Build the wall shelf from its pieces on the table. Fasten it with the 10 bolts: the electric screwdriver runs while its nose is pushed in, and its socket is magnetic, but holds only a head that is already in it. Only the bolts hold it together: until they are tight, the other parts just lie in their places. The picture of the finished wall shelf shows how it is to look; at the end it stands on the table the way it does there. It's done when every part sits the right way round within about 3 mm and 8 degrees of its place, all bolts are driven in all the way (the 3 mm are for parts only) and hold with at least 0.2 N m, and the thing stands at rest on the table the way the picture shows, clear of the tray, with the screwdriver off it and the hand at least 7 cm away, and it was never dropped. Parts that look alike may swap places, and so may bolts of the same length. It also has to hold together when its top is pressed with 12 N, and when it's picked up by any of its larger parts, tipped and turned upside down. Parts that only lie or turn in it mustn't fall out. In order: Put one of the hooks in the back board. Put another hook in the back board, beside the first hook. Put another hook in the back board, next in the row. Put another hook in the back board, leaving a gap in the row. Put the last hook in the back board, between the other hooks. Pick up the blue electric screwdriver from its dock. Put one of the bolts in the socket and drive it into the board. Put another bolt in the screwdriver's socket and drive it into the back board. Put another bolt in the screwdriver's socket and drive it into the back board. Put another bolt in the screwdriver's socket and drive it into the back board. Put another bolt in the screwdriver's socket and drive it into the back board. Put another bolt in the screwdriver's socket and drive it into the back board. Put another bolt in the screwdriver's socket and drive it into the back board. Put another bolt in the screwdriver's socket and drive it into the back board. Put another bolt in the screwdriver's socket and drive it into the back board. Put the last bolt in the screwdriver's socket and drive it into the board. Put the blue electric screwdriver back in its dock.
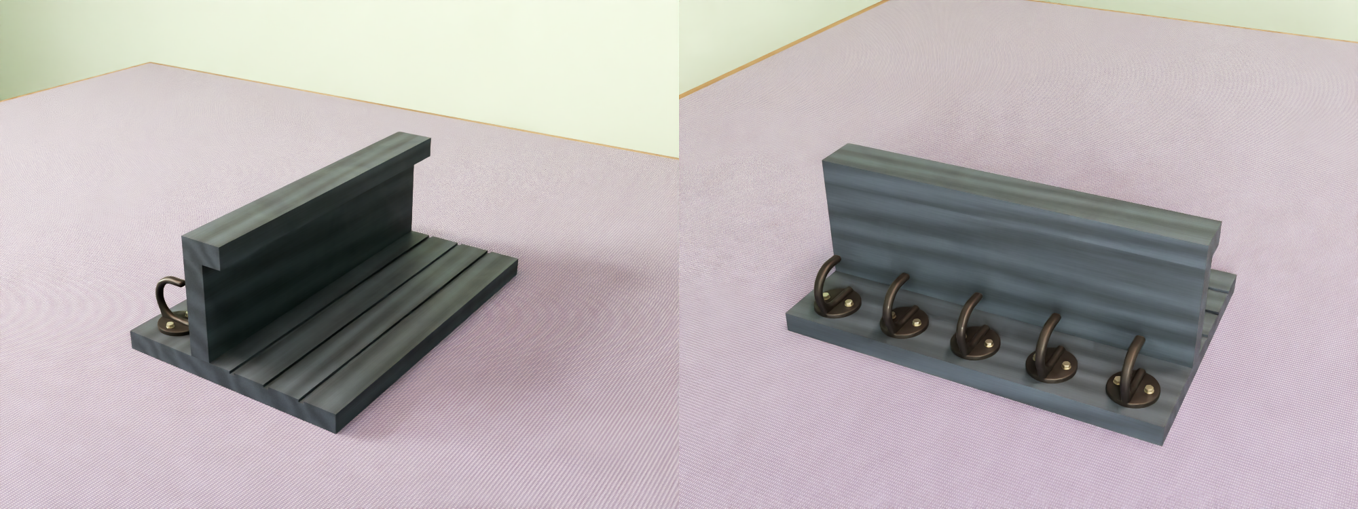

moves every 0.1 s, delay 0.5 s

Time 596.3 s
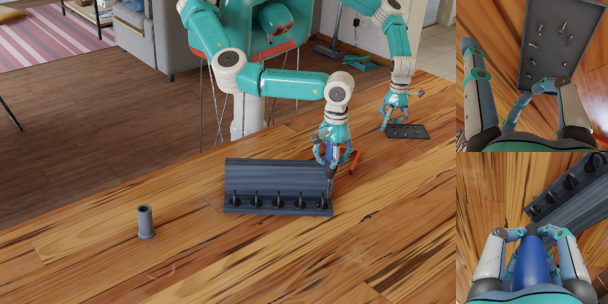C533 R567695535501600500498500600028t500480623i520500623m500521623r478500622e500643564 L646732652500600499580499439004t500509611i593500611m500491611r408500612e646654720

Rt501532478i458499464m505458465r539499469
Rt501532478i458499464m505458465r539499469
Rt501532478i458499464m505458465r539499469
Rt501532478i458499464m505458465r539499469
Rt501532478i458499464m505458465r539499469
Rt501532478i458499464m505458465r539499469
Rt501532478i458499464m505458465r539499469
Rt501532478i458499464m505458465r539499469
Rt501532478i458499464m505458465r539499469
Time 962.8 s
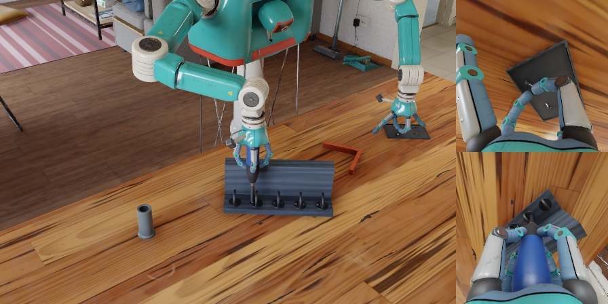C533 R515700538500600500498500600028t500480623i520500622m500521623r478500622e448634562 L650734641501600502475499597004t500509611i596500609m500491611r406500610e644629691

R498504502i459502465m502457463r540502468
R498504501i459502466m502457464r540502469
R499505501i459502466m502457464r540502469
Ri459502465m502457463r540502468
Ri459502466m502457464r540502469
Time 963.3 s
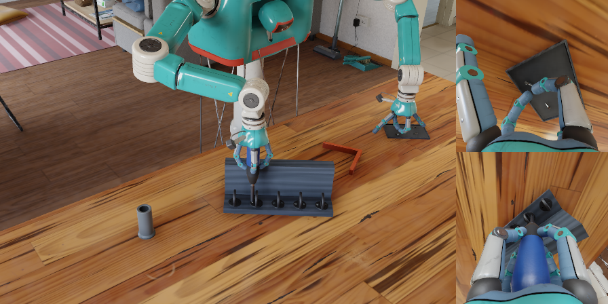C533 R515701538501600499498501600028t500480623i520500622m500521623r478500622e448634562 L650734641501600502475499597004t500509611i596500609m500491611r406500610e644629691

Ri459502466m502457464r540502469
Ri459502466m502457463r540502468
Ri459502466m502457464r540502469
Ri459502466m502457464r540502469
Ri459502466m502457464r540502469
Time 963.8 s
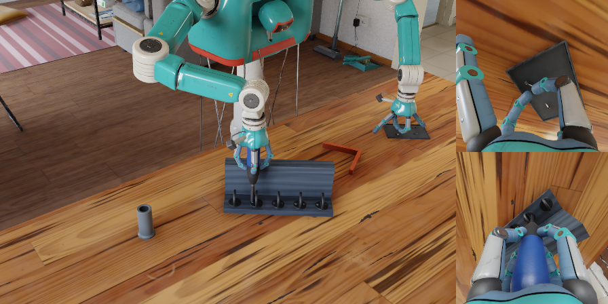C533 R515701538501600499498501600028t500480623i520500622m500521623r478500622e448634562 L650734641501600502475499597004t500509611i596500609m500491611r406500610e644629691

Ri459502466m502457464r540502469
Ri459502466m502457464r540502469
Ri459502466m502457464r540502469
Ri459502466m502457464r540502469
Ri459502466m502457464r540502469
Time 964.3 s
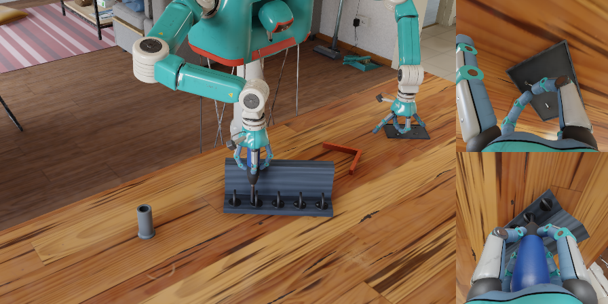C533 R515701538501600499498501600028t500480623i520500622m500521623r478500622e448634562 L650734641501600502475499597004t500509611i596500609m500491611r406500610e644629691

Ri459502465m502457463r540502468
Ri459502465m502457463r540502468
Ri459502466m502457464r540502469
Ri459502466m502457463r540502468
Ri459502466m502457464r540502469
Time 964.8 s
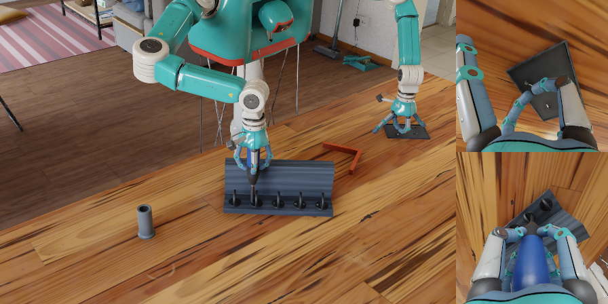C533 R515701538501600499498501600028t500480623i520500622m500521623r478500622e448635562 L650734641501600502475499597004t500509611i596500609m500491611r406500610e644629691

Ri459502466m502457464r540502469
Ri459502465m502457463r540502468
Ri459502465m502457463r540502468
Ri459502466m502457464r540502469
Ri459502466m502457463r540502468
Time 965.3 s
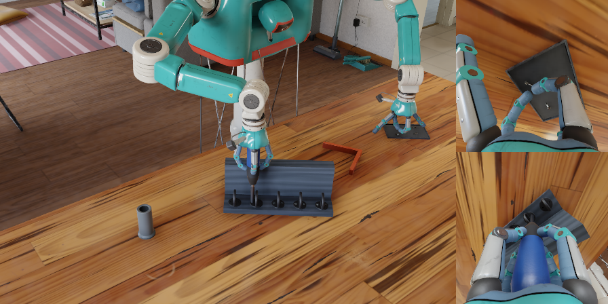C533 R515702538501600499498501600028t500480623i520500622m500521623r478500622e448635562 L650734641501600502475499597004t500509611i596500609m500491611r406500610e644629691

Ri459502466m502457464r540502469
Ri459502465m502457463r540502468
Ri459502465m502457463r540502468
Ri459502466m502457463r540502468
R498502501i459502466m502457463r540502468 L499499500500498500500
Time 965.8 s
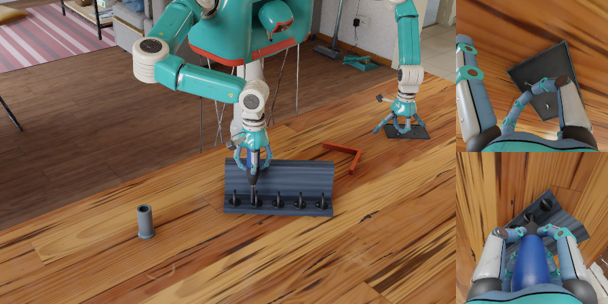C533 R515702538501600500498500600028t500480623i520500622m500521623r478500622e448635562 L650734641501600502475499597004t500509611i596500609m500491611r406500610e644629691

Ri459502466m502457464r540502469 L499501499500493500500
Ri459502465m502457463r540502468 L498503499500489500500
Ri459502465m502457463r540502468 L498503499500488500500
Ri459502466m502457464r540502469 L499503499500490500500
Ri459502466m502457464r540502469 L499503499500493500500
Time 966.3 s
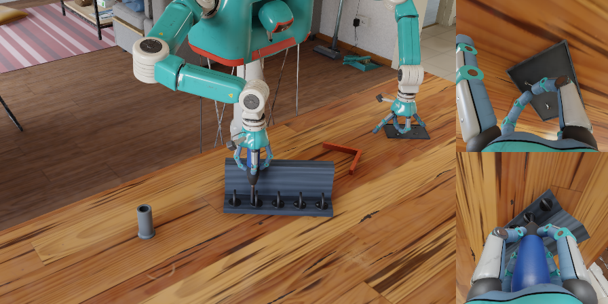C533 R515702538501600500497500600028t500480623i520500622m500521623r478500622e448635562 L650734641501600502475499597004t500509611i596500609m500491611r406500610e644629691

Ri459502465m502457463r540502468 L499503499500496500500
Ri459502465m502457463r540502468 L500503499
Ri459502466m502457464r540502469 L500502500
Ri459502466m502457463r540502468 L499501500
R500498500500500500500i459502465m502457463r540502468 L499499500
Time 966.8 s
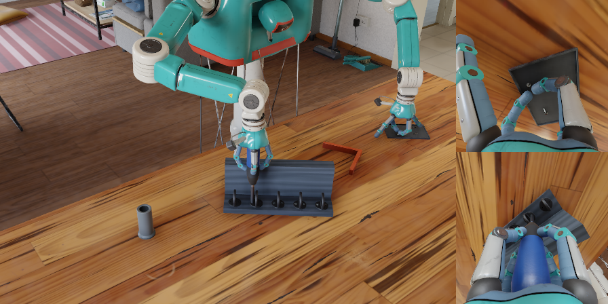C533 R515702538501600500498500600028t500480623i520500622m500521623r478500622e448635562 L649736640500600502459498591004t500509611i596500609m500491611r406500610e643631690

Ri459502465m502457463r540502468 Lm500499501
Ri459502465m502457463r540502468
Ri459502466m502457463r540502468 Lm500498502
Ri459502466m502457463r540502468
Ri459502465m502457463r540502468
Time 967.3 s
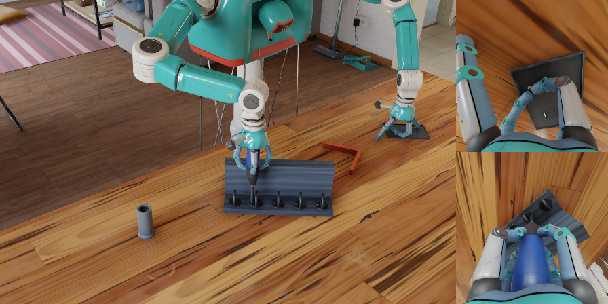C533 R515702538501600500498500600028t500480623i520500622m500521623r478500622e448635562 L649738640500600502455499589003t500509611i596500609m500492610r406500610e642633689

Ri459502465m502457463r540502468 Lm500498502
Ri459502465m502457463r540502468
Ri459502466m502457463r540502468
Ri459502466m502457463r540502468
Ri459502465m502457463r540502468
Ri459502465m502457463r540502468 L500501501t500499501m500500502
Ri459502466m502457463r540502468 Lt500495501m500504501
Ri459502466m502457463r540502468 Lt500495500m500504501
R499500501i459502465m502457463r540502468 L499501501t500498499m500501500
Ri459502465m502457463r540502468 Lt500498498i499500501m500503497r499500499
Ri459502465m502457463r540502468 Lt500497497i496500504m500505496r502500501
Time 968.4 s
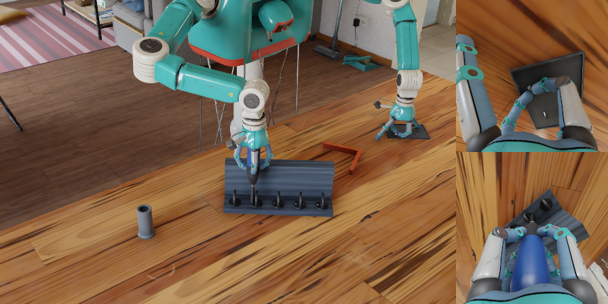C533 R515701538501600499498501600028t500480623i520500622m500521623r478500622e448634562 L649738640500600502455499590003t500509611i596500609m500492611r406500610e642632689

Ri459502466m502457463r540502468 L499501501500500500500i495500504r504500503
Ri459502466m502457463r540502468 Lt500496497i495500504m500506496r504500503
Ri459502465m502457463r540502468 Li495500504r504500503
Ri459502465m502457463r540502468 Li495500504r504500503
Ri459502465m502457463r540502468 Li494500504r504500503
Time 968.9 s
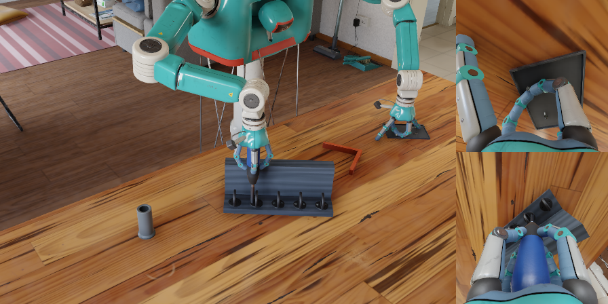C533 R515701538501600499498501600028t500480623i520500622m500521623r478500622e448634562 L649738640500600501455499590000t500506611i595500609m500494611r406500611e642633689

Ri459502466m502457463r540502468 L499498501r504500503
Ri459502466m502457463r540502468 L499495501i495500503
Ri459502465m502457463r540502468 L500495502i494500504
Ri459502465m502457463r540502468 L501495503i494500503r502500501
Ri459502466m502457463r540502468 L503497505
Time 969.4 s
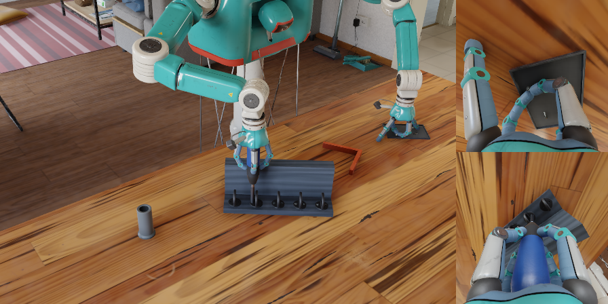C533 R515701538501600499498501600028t500480623i520500622m500521623r478500622e448634562 L649738640501600501455499590000t500506611i589500615m500495610r410500614e642632689

Ri459502466m502457463r540502468 L505499506
Ri459502465m502457463r540502468 L504501506i497500501
Ri459502465m502457463r540502468 L502502505
Ri459502465m502457463r540502468 L501502504
Ri459502466m502457463r540502468 L501503503t500497498r497500498
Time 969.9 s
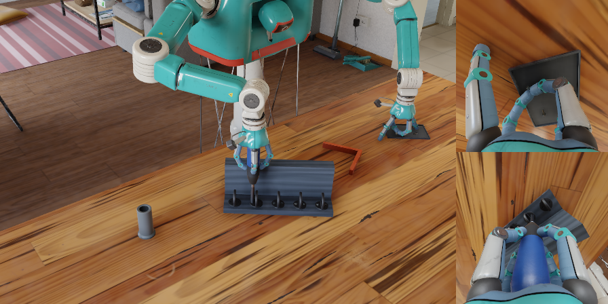C533 R515701538501600499498501600028t500480623i520500622m500521623r478500622e448634562 L650737641501600502455499590000t500506611i581500619m500494611r416500618e643631690

Ri459502466m502457463r540502468 Lt500499499i499500501m500503498r498500499
Ri459502465m502457463r540502468 Lt500501500i499500500m500499500r500500501
Ri459502465m502457463r540502468 Lt500502500m500498500r501500500
Ri459502465m502457463r540502468 Lt500503500m500497500r499500500
Ri459502466m502457463r540502468 Li499500501r501500501
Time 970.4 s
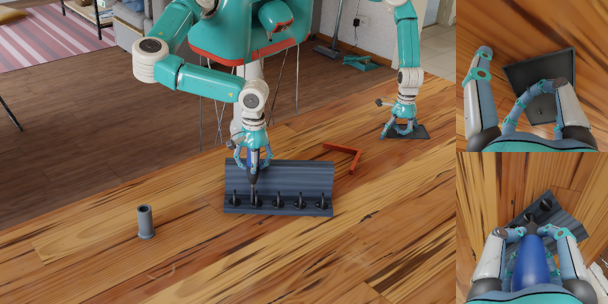C533 R515701538501600499498501600028t500480623i520500622m500521623r478500622e448634562 L651737642501600501456499590000t500506611i579500620m500494611r417500619e643631691

Ri459502466m502457463r540502468 Lr501500501
Ri459502465m502457463r540502468
Ri459502465m502457463r540502468 L499502502i499500501r501500500
Ri459502466m502457463r540502468 L499503502r502500501
Ri459502466m502457463r540502468 L500503502
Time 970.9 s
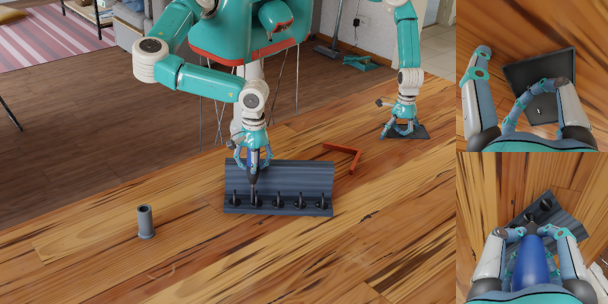C533 R515701538501600499498501600028t500480623i520500622m500521623r478500622e448634562 L651737642501600501456499590002t500508611i580500619m500493611r415500617e643631691

Ri459502466m502457463r540502468 Lt500495500i515500489m500504500r489500491
Ri459502465m502457463r540502468
Ri459502465m502457463r540502468 Lt500495500m500505500r489500491
Ri459502466m502457463r540502468 Lt500499499i506500496m500502499
Ri459502466m502457463r540502468 Lt500497497i500500501m500506496r497500498
Ri459502466m502457463r540502468 Li496500503r501500500
